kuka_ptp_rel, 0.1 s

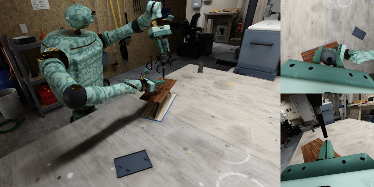R joints 89 37 -98 105 -17 -23 -72, 606 6 192, 63 76 -16, 77 -64 0, 2. L joints 120 12 -80 68 127 -104 51, 619 8 372, 31 -26 -91, -64 -77 0, 31. Torso joints 243. Base. Camera 782 -847 601, -30 82 -48, 95 31 -6

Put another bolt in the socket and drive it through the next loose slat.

R: GRIP(0.0)
L: PTP_REL {A1 -0.18, A2 0.16, A3 -0.09, A4 0.63, A5 -0.26, A6 0.27, A7 0.30}
L: GRIP(0.0)
